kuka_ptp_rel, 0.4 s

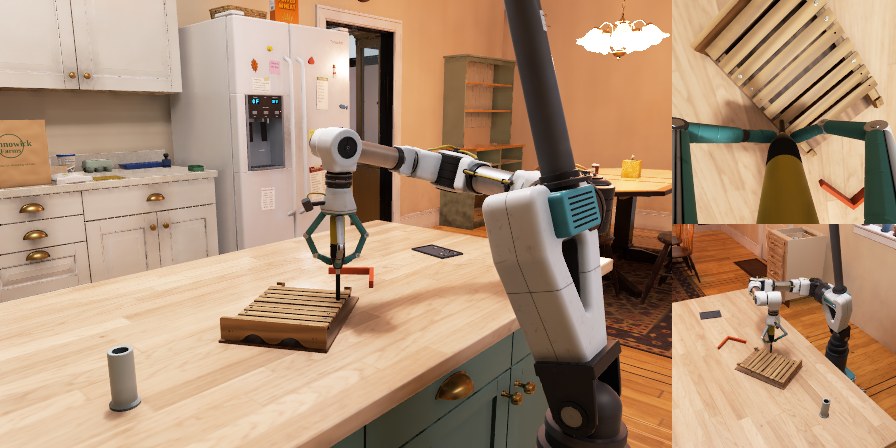R joints 110 24 -79 96 -87 102 -67, 552 10 97, 4 0 -100, 75 -66 3, 21, tips 0 -17 166, 13 8 166, -16 9 166. Torso joints 156. Base. Camera -236 830 446, 68 -71 -20, -72 -69 -1

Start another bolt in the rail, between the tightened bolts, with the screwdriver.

PTP_REL {A1 1.81, A2 -0.15, A3 -1.05, A4 7.65, A5 -5.18, A6 -0.88, A7 6.45}
GRIP(5.8)
